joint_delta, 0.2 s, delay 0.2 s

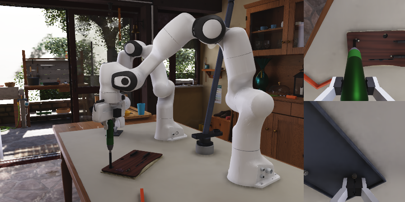R joints -43 22 -4 153 15 6 99, 316 -667 16, 0 -1 -100, 33 -94 1, 2. L joints 16 15 19 119 -5 46 -15, 548 27 219, 2 -4 -100, -79 -61 0, 33. Camera 863 1145 487, -42 -90 -14, -90 43 -1

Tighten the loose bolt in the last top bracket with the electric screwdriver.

R578417445507452600533498 L500500500500499499501467
